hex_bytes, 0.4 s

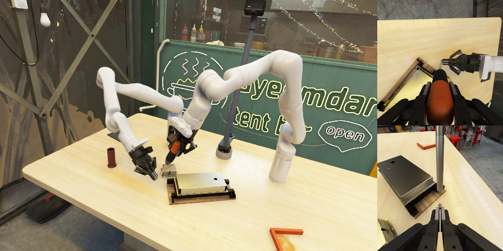R -110 635 809, 65 61 -45, -58 1 -82, 2. L -14 443 741, -33 91 24, -74 -41 53, 35. Camera 1484, 3 42 91, 100 -8 0

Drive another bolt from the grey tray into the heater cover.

80A80880E8058137F9FFF800800800800800800B42
